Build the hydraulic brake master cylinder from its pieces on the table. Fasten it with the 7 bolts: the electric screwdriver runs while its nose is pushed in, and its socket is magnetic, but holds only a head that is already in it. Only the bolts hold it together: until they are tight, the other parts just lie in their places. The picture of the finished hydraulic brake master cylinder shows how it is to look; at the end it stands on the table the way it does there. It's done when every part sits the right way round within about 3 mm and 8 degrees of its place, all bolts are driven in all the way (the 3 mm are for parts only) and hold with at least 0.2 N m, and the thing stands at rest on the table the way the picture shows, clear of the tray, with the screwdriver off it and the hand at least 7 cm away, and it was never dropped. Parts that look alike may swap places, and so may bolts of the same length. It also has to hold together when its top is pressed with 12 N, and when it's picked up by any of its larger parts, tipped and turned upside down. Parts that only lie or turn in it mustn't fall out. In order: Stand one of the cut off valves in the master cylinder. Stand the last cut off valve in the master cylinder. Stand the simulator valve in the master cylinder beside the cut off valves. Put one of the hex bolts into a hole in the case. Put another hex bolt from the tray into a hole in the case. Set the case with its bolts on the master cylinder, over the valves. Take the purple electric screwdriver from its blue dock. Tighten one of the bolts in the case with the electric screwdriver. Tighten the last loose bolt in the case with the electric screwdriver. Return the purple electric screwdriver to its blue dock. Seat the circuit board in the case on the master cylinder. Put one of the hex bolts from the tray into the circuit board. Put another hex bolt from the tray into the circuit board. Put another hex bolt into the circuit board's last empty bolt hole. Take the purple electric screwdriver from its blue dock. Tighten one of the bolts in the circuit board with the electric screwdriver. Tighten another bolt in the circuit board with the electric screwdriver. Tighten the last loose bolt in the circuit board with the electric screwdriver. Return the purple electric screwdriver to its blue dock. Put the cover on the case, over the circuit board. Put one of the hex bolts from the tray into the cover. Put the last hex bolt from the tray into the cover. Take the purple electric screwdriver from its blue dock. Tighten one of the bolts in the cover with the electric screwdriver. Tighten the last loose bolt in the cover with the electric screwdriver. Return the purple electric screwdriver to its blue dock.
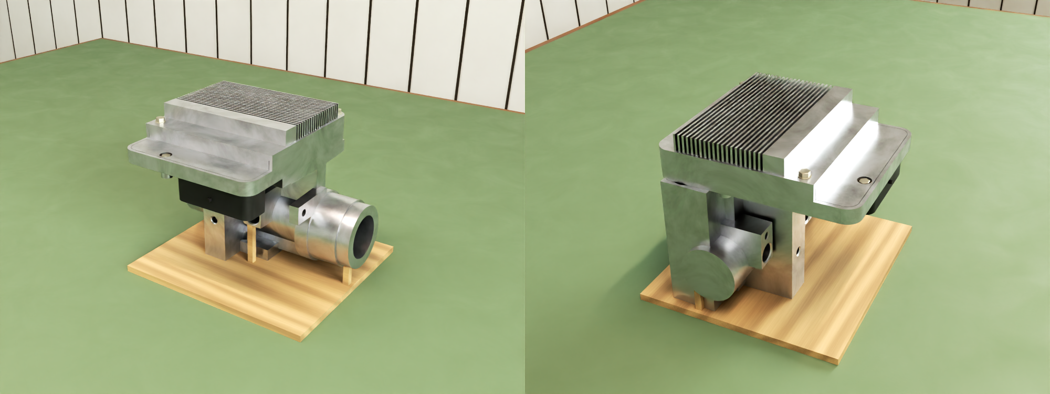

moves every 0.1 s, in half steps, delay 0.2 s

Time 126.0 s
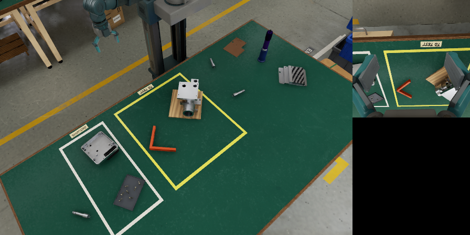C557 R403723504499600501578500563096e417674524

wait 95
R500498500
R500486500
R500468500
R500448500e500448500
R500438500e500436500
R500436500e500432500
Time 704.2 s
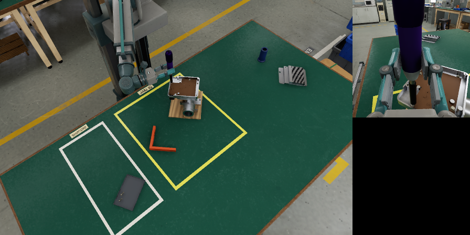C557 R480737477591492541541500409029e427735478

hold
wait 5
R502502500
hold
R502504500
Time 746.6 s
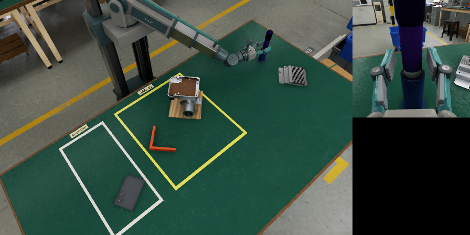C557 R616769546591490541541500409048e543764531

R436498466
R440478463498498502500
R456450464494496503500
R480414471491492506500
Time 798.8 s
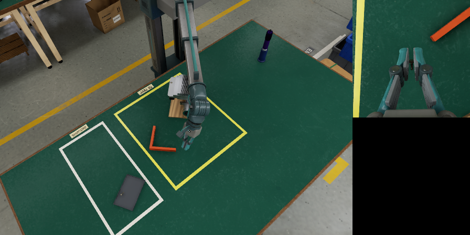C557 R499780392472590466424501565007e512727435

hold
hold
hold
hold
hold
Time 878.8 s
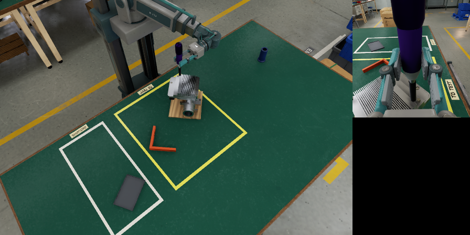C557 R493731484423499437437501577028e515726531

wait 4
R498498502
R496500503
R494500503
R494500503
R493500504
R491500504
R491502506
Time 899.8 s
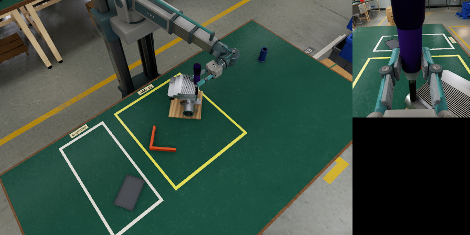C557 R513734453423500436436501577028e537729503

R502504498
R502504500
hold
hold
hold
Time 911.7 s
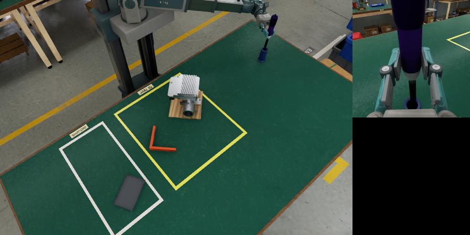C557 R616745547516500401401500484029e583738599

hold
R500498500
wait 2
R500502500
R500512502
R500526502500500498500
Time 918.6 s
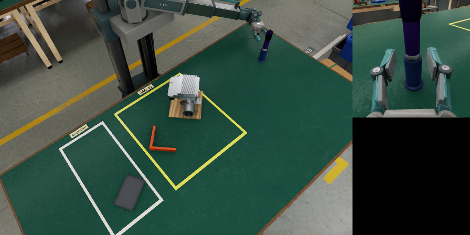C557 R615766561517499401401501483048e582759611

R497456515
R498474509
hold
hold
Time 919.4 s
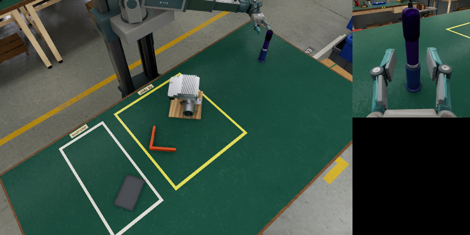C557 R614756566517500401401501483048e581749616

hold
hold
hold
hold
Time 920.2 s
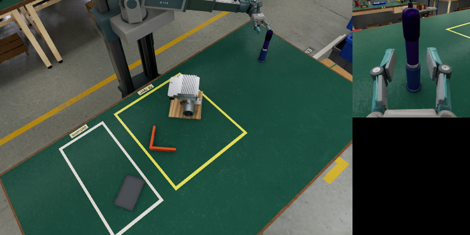C557 R614756566517499401401501483048e581749616

done
